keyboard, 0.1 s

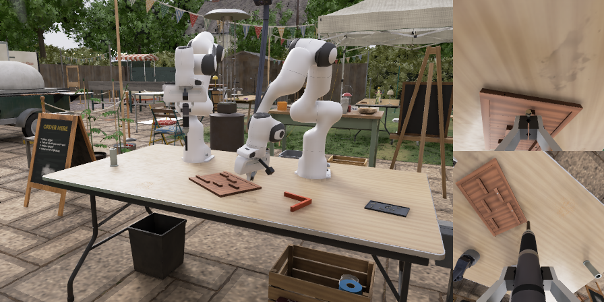R -191 155 1618, 0 100 0, -99 0 -12, 30. L 106 435 1449, -14 98 10, -69 -3 -72, 2. Camera 511, 0 21 98, 100 0 0

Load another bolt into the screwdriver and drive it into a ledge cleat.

R> x30 L> d2 r8 i3 q8 j2 x2
